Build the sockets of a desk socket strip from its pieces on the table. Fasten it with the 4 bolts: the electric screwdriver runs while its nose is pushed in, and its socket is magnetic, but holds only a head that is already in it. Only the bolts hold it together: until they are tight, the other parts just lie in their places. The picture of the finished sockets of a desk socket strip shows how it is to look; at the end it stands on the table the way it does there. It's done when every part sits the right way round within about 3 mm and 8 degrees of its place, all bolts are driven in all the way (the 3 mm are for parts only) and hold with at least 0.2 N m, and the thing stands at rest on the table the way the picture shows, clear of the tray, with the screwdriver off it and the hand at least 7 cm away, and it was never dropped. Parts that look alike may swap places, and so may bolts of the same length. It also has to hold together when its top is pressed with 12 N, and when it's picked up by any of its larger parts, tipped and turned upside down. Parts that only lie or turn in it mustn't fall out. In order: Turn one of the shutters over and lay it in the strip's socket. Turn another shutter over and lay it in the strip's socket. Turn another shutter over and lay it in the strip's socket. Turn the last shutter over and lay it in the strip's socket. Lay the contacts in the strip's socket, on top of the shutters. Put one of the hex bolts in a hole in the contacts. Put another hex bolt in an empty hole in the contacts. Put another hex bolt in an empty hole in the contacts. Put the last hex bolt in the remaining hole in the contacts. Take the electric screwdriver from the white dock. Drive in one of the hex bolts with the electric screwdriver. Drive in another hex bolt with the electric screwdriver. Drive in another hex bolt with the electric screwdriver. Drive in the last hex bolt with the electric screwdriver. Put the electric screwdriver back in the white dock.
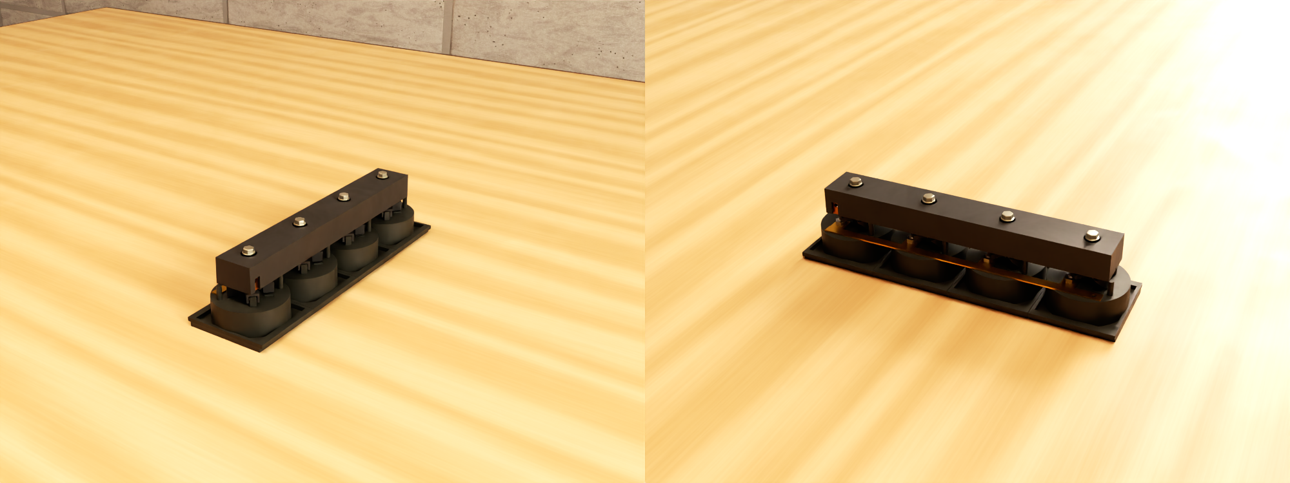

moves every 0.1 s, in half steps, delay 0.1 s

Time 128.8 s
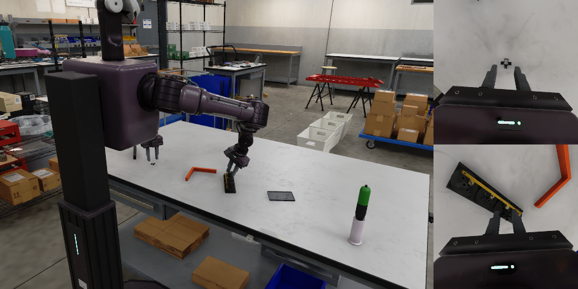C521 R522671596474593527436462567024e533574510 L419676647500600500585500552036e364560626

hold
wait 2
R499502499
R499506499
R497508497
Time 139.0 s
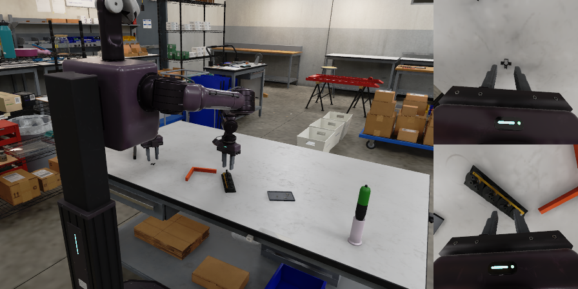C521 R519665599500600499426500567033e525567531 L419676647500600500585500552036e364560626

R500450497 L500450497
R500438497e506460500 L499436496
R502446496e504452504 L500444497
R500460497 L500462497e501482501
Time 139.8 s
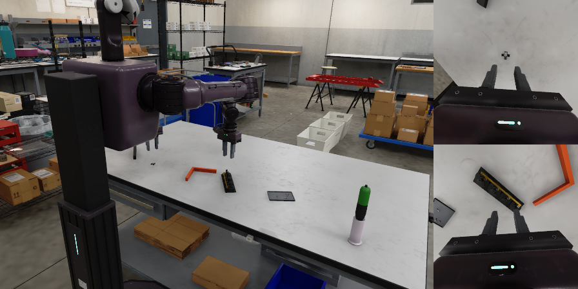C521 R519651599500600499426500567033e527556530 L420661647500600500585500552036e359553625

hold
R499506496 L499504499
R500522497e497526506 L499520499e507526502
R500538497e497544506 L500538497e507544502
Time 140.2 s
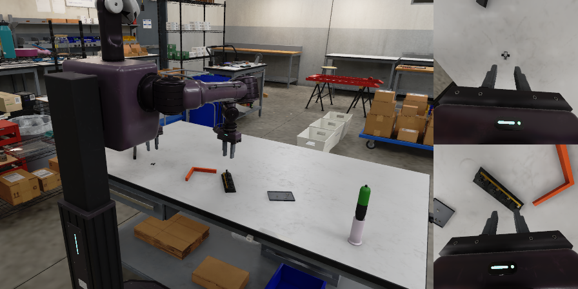C521 R519652599500600499426500567033e527558530 L420662647500600500585500552036e360555625

R500546497e497552506 L500546497e507550502
R500544497e497548506 L501542499e507548502
R500536497 L499534499
R500520497e497524506 L497520497e506524500
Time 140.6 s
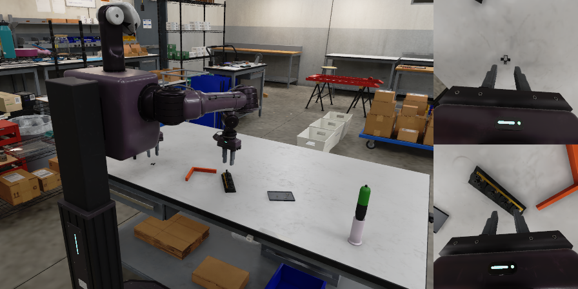C521 R519661599499600499426500567033e527566530 L420672647500600500585500552036e360563625

hold
hold
R499494499
hold
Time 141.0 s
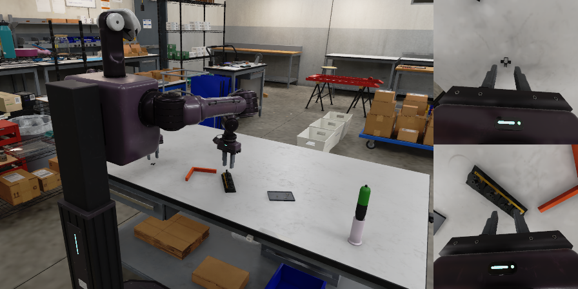C521 R519663599500600499426500567033e527569530 L420674647500600500585500552036e359566625

hold
hold
R500500497
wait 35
L501504499
L501508499
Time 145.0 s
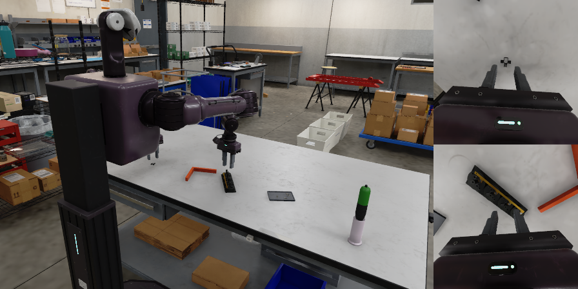C521 R519663599500600499426500567033e527569530 L420674647500600500585500552036e360566625

L499510499
L499508499
L499508499
L499508499
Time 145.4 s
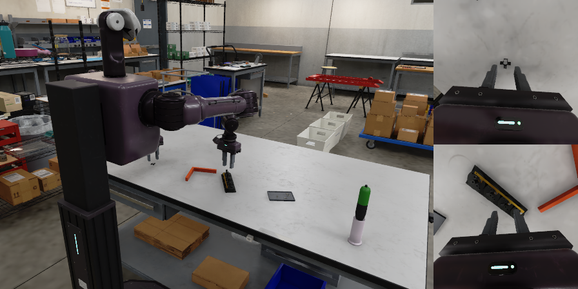C521 R519663599500600499426500567033e527569530 L420677647500600500585500552036e360567626

L499508499
L499508499
L499510499
L500512497
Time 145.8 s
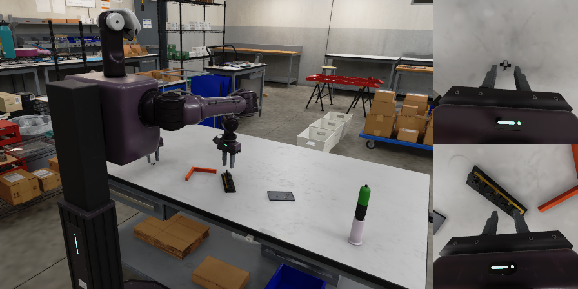C521 R519663599500600499426500567033e527569530 L420679647500600500585500552036e361568626

L500510497
L499510499
L499508499
L500506497
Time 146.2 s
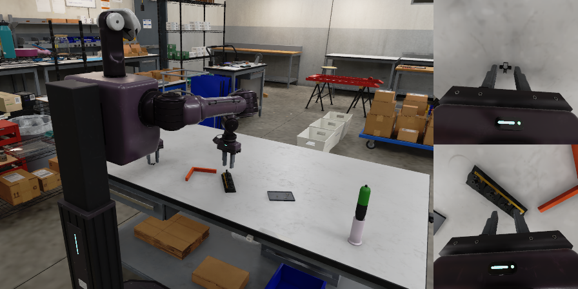C521 R519663599500600499426500567033e527569530 L419682647500600500585500552036e362570626

L500504497
L500504497
hold
L499502499
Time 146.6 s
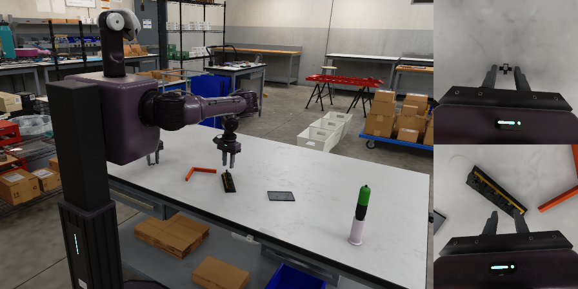C521 R519663599500600499426500567033e527569530 L419683647500600500585500552036e362570626

L499504499
L500498497
hold
L500498500
hold
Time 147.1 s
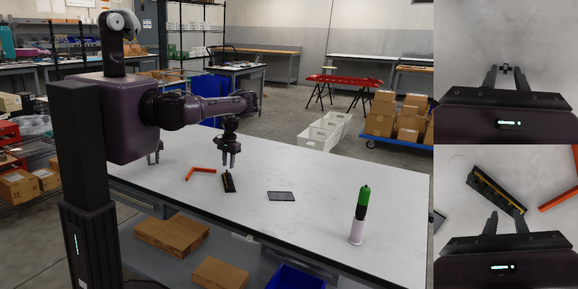C521 R519664599499600499426500567033e527569530 L420683647500600500585500552036e362570626

hold
hold
hold
L500500497
L500500497500500500477
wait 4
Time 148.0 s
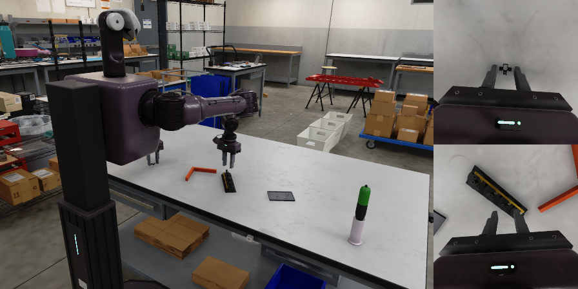C521 R519663599500600499426500567033e527569530 L420683647500600500585500552036e362570626

hold
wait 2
L499498499
L497494497
L497488497
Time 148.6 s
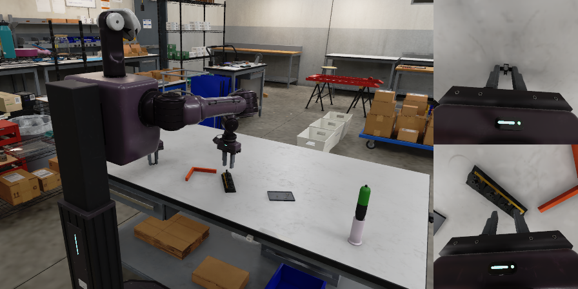C521 R519664599499600499426500567033e527569530 L419683647500600500585500552025e362570626

L499478499
L499470499
L499460499
L500454497
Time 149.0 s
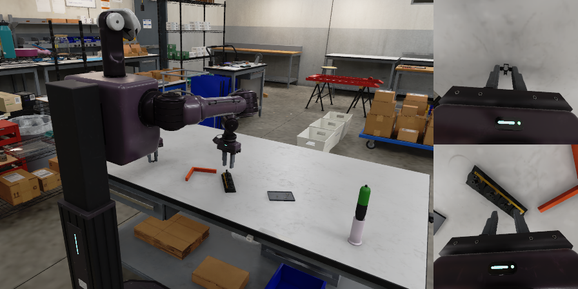C521 R519663599500600499426500567033e527569530 L419678647500600500585500552025e360569626

L500454497
L500460497
L500472497
L500486497
